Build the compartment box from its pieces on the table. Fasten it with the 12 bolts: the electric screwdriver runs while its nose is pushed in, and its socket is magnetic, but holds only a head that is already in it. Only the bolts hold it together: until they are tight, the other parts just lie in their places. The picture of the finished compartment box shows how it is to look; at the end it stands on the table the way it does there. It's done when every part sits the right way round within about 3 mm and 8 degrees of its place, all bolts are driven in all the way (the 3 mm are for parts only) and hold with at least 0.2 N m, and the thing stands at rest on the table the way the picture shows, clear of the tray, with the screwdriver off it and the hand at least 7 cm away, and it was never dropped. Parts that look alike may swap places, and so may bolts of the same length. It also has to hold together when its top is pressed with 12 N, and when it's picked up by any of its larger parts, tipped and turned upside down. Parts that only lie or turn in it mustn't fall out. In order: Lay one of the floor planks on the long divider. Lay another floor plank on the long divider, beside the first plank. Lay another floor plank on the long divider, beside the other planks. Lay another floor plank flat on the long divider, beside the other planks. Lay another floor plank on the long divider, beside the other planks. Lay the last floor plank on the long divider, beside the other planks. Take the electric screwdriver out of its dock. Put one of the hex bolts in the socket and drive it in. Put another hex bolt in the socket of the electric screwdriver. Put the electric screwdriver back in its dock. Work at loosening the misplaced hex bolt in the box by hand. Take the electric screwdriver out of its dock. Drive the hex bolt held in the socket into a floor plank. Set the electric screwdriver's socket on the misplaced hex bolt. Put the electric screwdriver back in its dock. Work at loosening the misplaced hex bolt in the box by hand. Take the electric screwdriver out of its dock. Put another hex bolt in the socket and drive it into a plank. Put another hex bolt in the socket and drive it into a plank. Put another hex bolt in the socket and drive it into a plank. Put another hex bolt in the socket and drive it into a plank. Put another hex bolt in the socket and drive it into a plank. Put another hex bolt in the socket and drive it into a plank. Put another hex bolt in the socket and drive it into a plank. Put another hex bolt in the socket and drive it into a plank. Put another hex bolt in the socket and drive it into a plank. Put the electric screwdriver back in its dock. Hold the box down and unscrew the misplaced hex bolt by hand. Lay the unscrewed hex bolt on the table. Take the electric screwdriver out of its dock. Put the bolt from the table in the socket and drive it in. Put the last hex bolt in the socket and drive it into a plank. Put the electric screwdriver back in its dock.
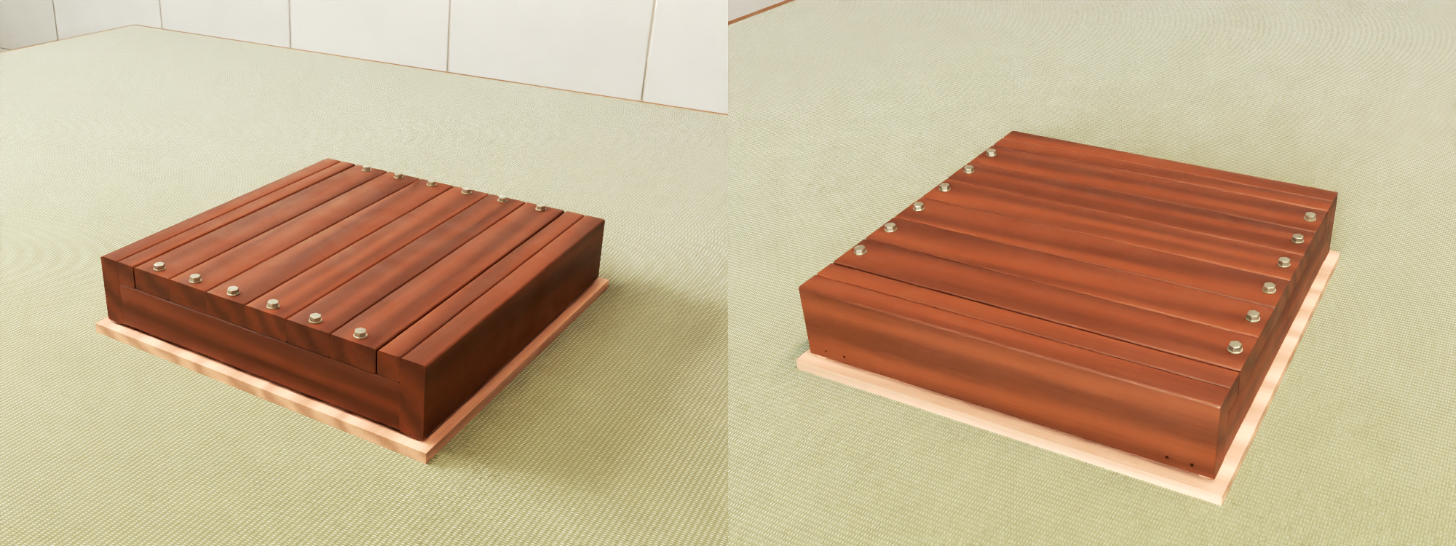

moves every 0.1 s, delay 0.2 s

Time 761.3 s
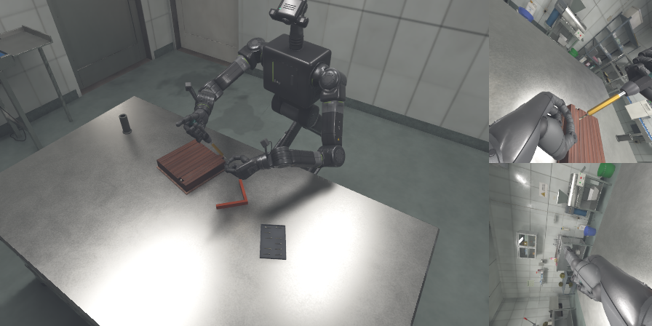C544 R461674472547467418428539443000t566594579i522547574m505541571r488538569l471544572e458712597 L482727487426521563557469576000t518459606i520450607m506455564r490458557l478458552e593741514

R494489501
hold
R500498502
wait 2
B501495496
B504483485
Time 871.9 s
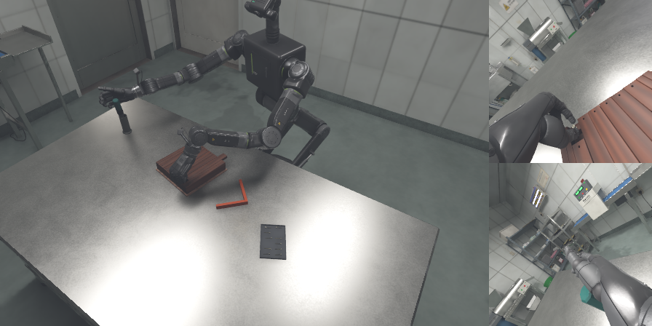C544 R338717574461512409408502540000t564596580i523581604m505584611r487578606l468568591e426725668 L432755486500600500572500569003t514467625i518442625m507455567r490459560l479460554e524725523

Lt499494500i502505500m500500502r500500501
Lt504492499i497508498r500500501
Lt506491498i495511497
Lt507494499i496507498r500500501
hold
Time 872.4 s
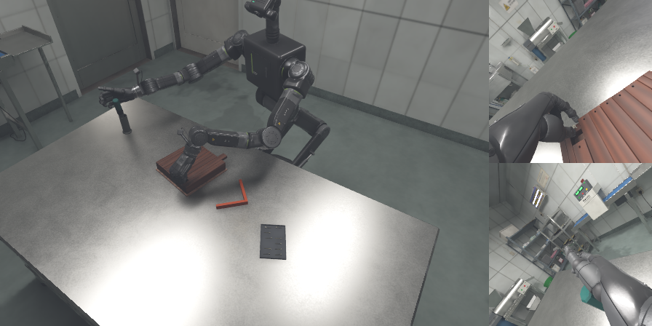C544 R338717574461512409408502540000t564596580i523581604m505584611r487578606l468568591e426725668 L432755486500600500572500569000t508462626i525447625m507455570r490459562l479460557e524725523

Lt507495499i498503499m500500501l500500501
Li498503498
Lt506493498i497504498
Lt505492497
Lt504492497i498504498
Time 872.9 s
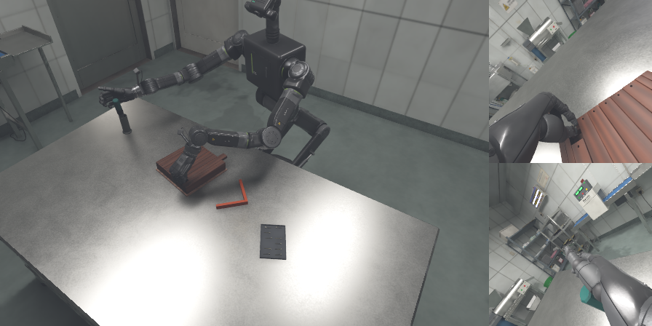C544 R337717574460512409408502540000t564596580i523581604m505584611r487578606l468568591e426725668 L432755487500600500572500569000t513463626i521450625m507455571r490459563l479460557e524725524

Lt502493497
Lr500500501
R502498500 Lt499503500i499496501
Lt498506501i498493501
Lt499508501i499492501
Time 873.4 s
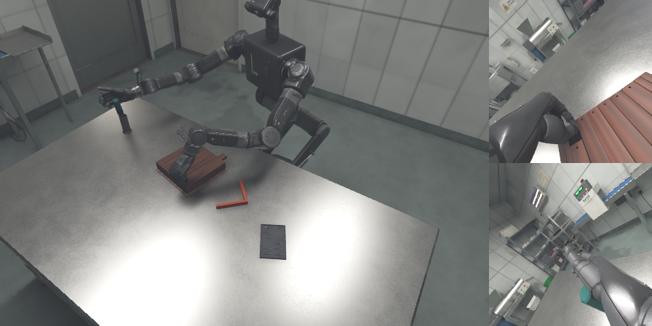C544 R337717574460512409408502540000t564596580i523581604m505584611r487578606l468568591e426725668 L431755487500600500572500569000t519459624i517450624m507455571r490459563l479460558e524725524

Lt497505500i500495500
Lt494502500i505498500
Lt490498500i508502500
Lt490495500i508505500
Lt495494500i504506500
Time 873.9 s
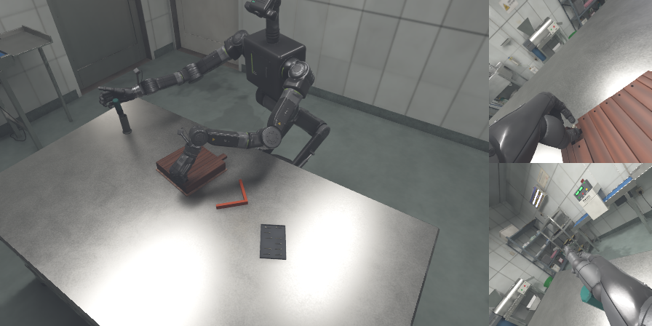C544 R338717574461512409408502540000t564596580i523581604m505584611r487578606l468568591e426725668 L432755486500600500572500569004t515467625i518441625m507455571r490459564l479460558e524725523

Lt502493499i500507499
Lt506491499i496510498
Lt507491499i496509498
Lt507494499i496506498
Lt507495499
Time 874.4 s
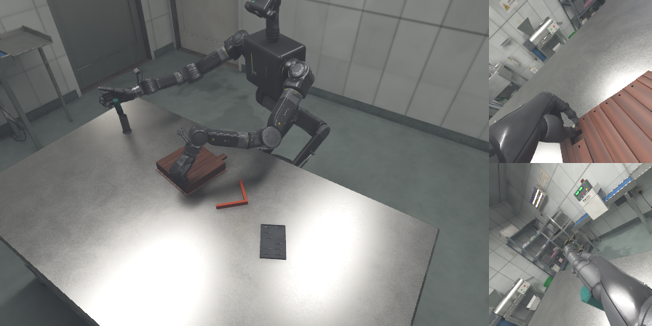C544 R338717574461512409408502540000t564596580i523581604m505584611r487578606l468568591e426725668 L432755486500600500572500569000t508461625i524448625m507455571r490459564l479460558e524725523

Lt507494498
L501498499i498503498
Lt505492497
Li498502498
Li498502499
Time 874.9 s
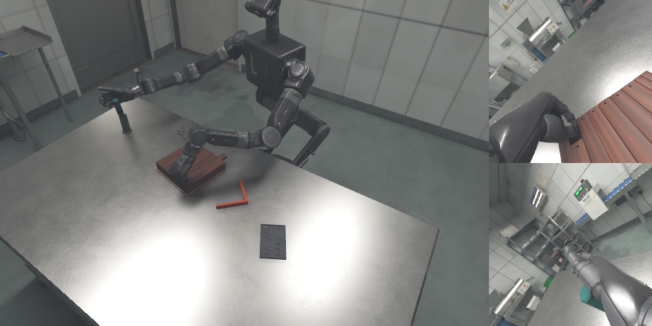C544 R338717574460512409408502540000t564596580i523581604m505584611r487578606l468568591e426725668 L432755487500600500572500569000t515462626i520451624m507455571r490459564l479460558e524725524

Lt501494498
Lt501494498
Lt499506501i499494501
Lt498509501i498491501
Lt498509501
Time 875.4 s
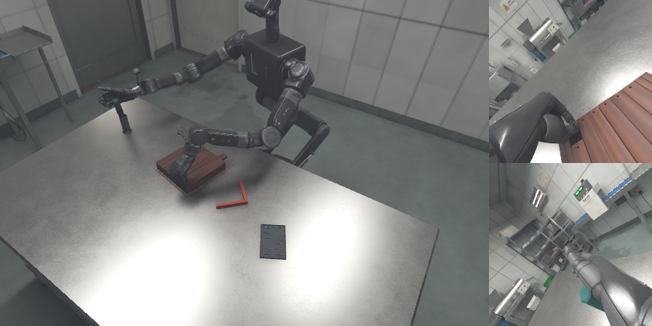C544 R338717574460512409408502540000t564596580i523581604m505584611r487578606l468568591e426725668 L431755487500600500572500569000t519458624i517450624m507455571r490459564l479460558e524725524

Lt495504500i503496500
Lt491500500i507500500
Lt489496500i509504500
Lt493494500i506505500
Lt499493499i501506499
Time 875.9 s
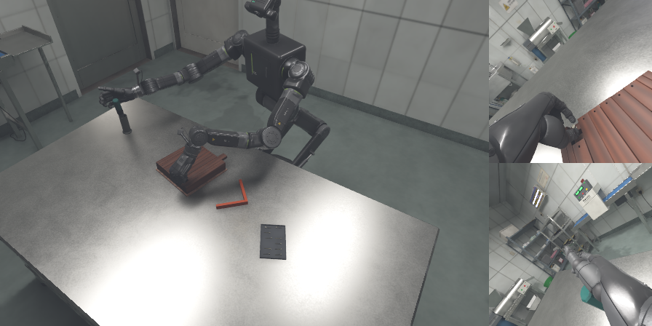C544 R338717574461512409408502540000t564596580i523581604m505584611r487578606l468568591e426725668 L432755486500600500572500569003t513467625i520442625m507455571r490459564l479460558e524725523

Lt504492499i497508498
Lt506491498i495510497
Lt508494500i497506499
Lt507495499
Lt507494499i498504499
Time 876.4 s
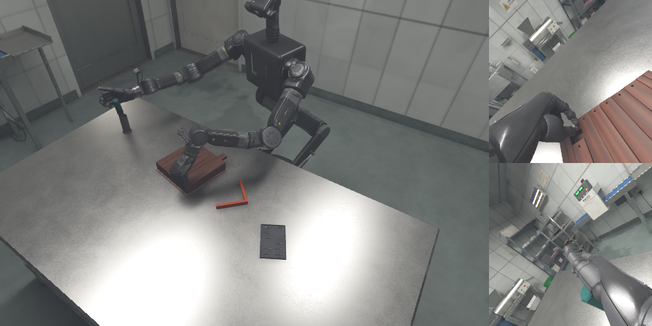C544 R338717574461512409408502540000t564596580i523581604m505584611r487578606l468568591e426725668 L432755486500600500572500569000t508460625i523449624m507455571r490459564l479460558e524725523

Lt507493498i498504498
Li498504497
Lt505492497i498504498
Lt503492497i498503499
hold
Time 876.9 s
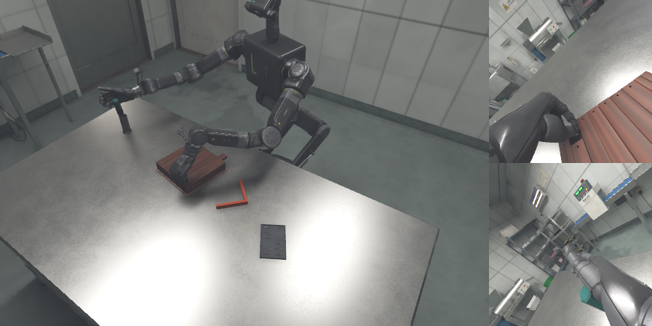C544 R338717574460512409408502540000t564596580i523581604m505584611r487578606l468568591e426725668 L432755487500600500572500569000t514462626i520450625m507455571r490459564l479460558e524725524

hold
Lt499503500i498494501
Lt499506500i498491501
Lt499507500i498492501
Lt497504500i501496500
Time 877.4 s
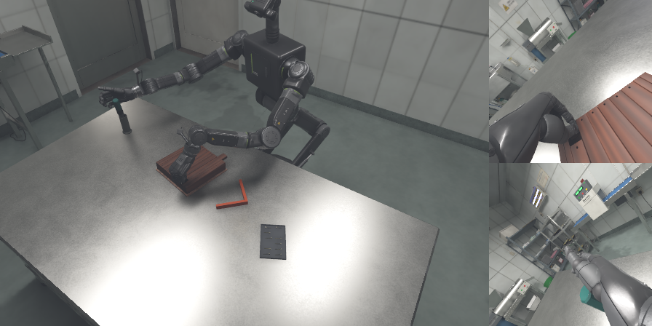C544 R337717574460512409408502540000t564596580i523581604m505584611r487578606l468568591e426725668 L431755487500600500573500569000t518460625i518450624m507455571r490459564l479460558e524725524

Lt493501500i506499500
Lt490497500i509503500
Lt491495500i508505500
Lt496494500i503506500
Lt503493499i498507498
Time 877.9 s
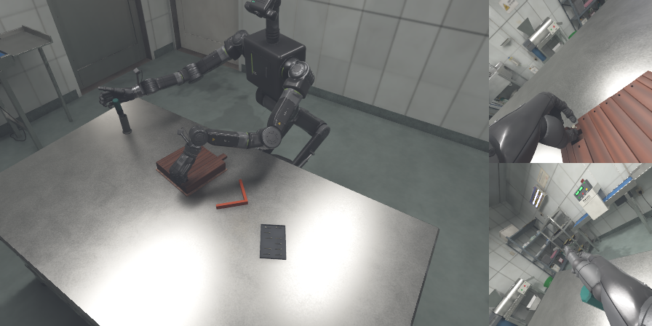C544 R338717574461512409408502540000t564596580i523581604m505584611r487578606l468568591e426725668 L432755486500600500572500569003t510466625i522442625m507455571r490459564l479460558e524725523

Lt506491499i495510497
Lt508494499
Li498504499
Li498503499
Lt506493498
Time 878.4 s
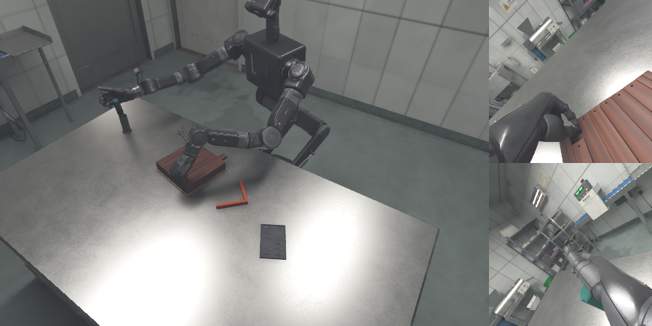C544 R338717574461512409408502540000t564596580i523581604m505584611r487578606l468568591e426725668 L432755486500600500572500569000t509461625i523450625m507455571r490459564l479460558e524725523

Li498503498
Lt504492497i498503498
Li498503498
Lt501493497i498503499
hold
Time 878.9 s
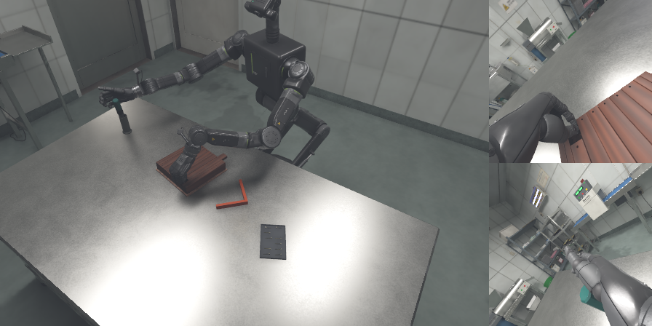C544 R337717574460512409408502540000t564596580i523581604m505584611r487578606l468568591e426725668 L432755487500600500572500569000t517461625i519451624m507455571r490459564l479460558e524725524

Lt499503500i498495501
Lt500505500i499492501
Lt500507500i499491501
Lt498505500
Lt494502500i503498500
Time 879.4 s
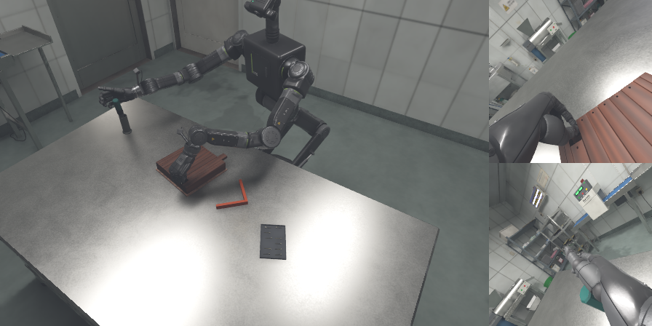C544 R337717574460512409408502540000t564596580i523581604m505584611r487578606l468568591e426725668 L431755487500600500572500569000t517463625i516446625m507455571r490459564l479460558e524725524

Lt491498500i508502500
Lt490495500i509504500
Lt494494500i506505500
Lt500493500i500506499
Lt505492499i496509498
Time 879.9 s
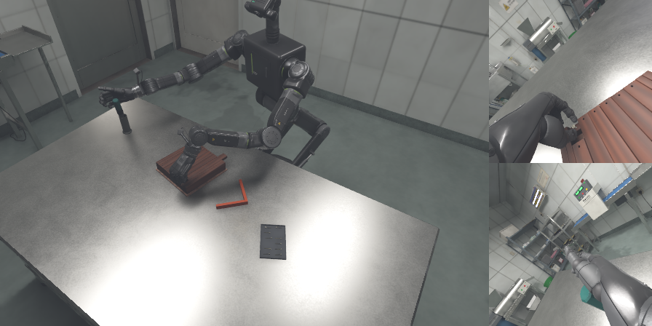C544 R338717574461512409408502540000t564596580i523581604m505584611r487578606l468568591e426725668 L432755486500600500572500569002t510466625i522443625m507455571r490459564l479460558e524725523

Lt507491499i495511497
Lt507494499i497506498
Lt507495499i498503499
hold
Lt507493498i498503498
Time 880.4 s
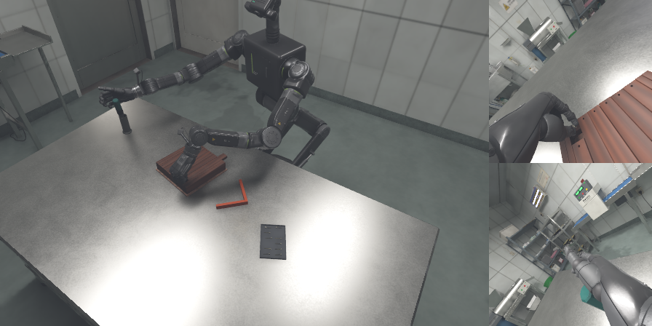C544 R338717574460512409408502540000t564596580i523581604m505584611r487578606l468568591e426725668 L432755486500600500572500569000t509461625i522450625m507455571r490459564l479460558e524725523

Li498504498
Lt505492497i498504498
Lt503492497i498503499
hold
hold
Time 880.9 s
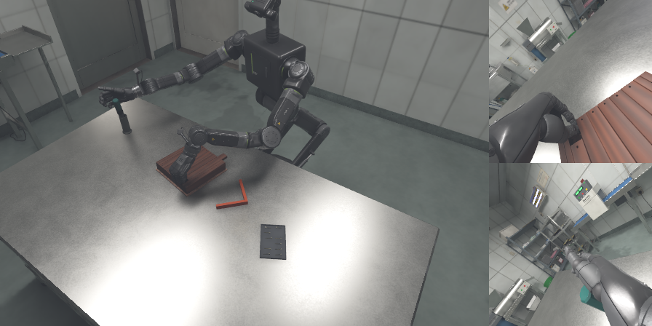C544 R337717574460512409408502540000t564596580i523581604m505584611r487578606l468568591e426725668 L432755487500600500572500569000t517460625i519451624m507455571r490459564l479460558e524725524

Lt499504500i499495501
Lt499507500i498492501
Lt499507500i499492500
Lt496504500i502496500
Lt492500500i506500500
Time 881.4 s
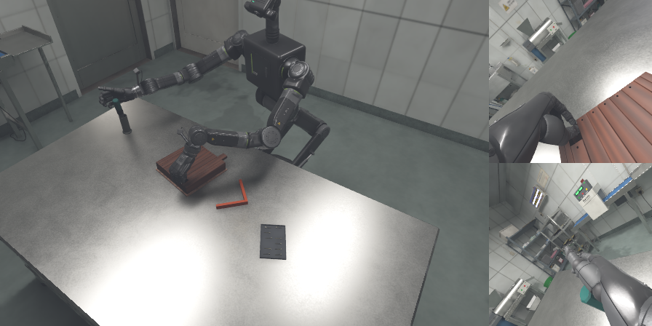C544 R338717574460512409408502540000t564596580i523581604m505584611r487578606l468568591e426725668 L432755487500600500572500569000t518463625i517445625m507455571r490459564l479460558e524725524

Lt490496500i509503500
Lt491495500i507505500
Lt497494500i502506500
Lt503493500i497508499
Lt506491499i495510497
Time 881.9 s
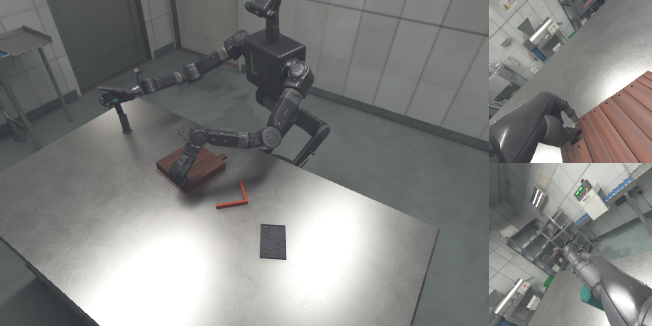C544 R338717574461512409408502540000t564596580i523581604m505584611r487578606l468568591e426725668 L432755486500600500572500569000t507464625i525444625m507455571r490459564l479460558e524725523

Lt508494499i496507498
hold
Li498503499
Lt506493498i498504498
Lt505492498
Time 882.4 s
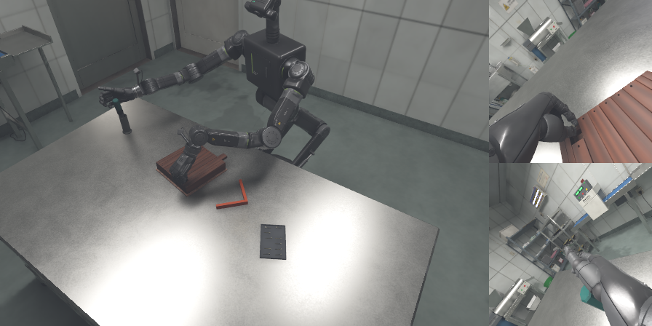C544 R338717574460512409408502540000t564596580i523581604m505584611r487578606l468568591e426725668 L432755487500600500572500569000t510462626i521450625m507455571r490459564l479460558e524725523

Lt504492497i498503498
Li498503498
Lt501493497
hold
Lt499503500i499495501
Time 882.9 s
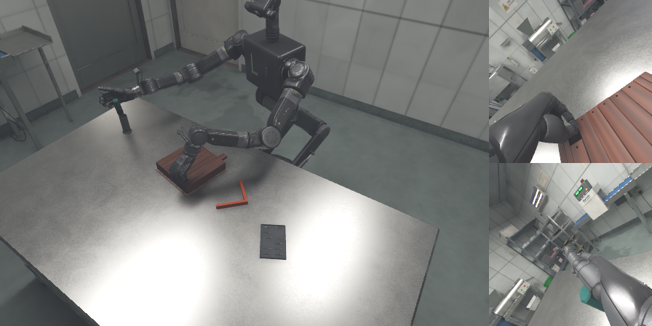C544 R337717574460512409408502540000t564596580i523581604m505584611r487578606l468568591e426725668 L431755487500600500572500569000t517460625i518451624m507455571r490459564l479460558e524725524

Lt500506501i499492502
Lt500507500i499491501
Lt498505500i500495500
Lt493502500i504498500
Lt490498500i508502500
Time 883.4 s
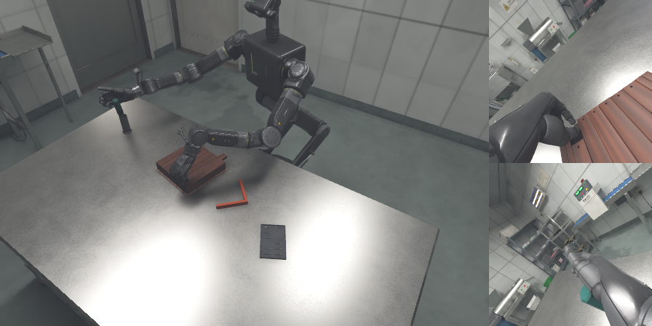C544 R338717574461512409408502540000t564596580i523581604m505584611r487578606l468568591e426725668 L432755486500600500572500569001t517465625i516443625m507455571r490459564l479460558e524725523

Lt490495500i508505500
Lt496494500i505506500
Lt502493500i500507499
Lt506491499i496510498
Lt507491499i495511497
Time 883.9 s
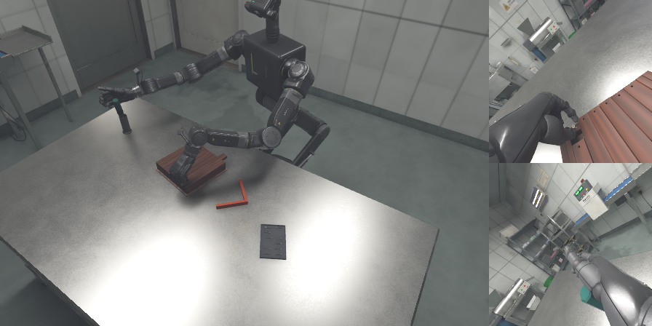C544 R338717574461512409408502540000t564596580i523581604m505584611r487578606l468568591e426725668 L432755486500600500572500569000t507464625i526444626m507455571r490459564l479460558e524725523

Lt507494499i497505498
hold
Lt507494498i498503498
Li497503498
Lt505492497
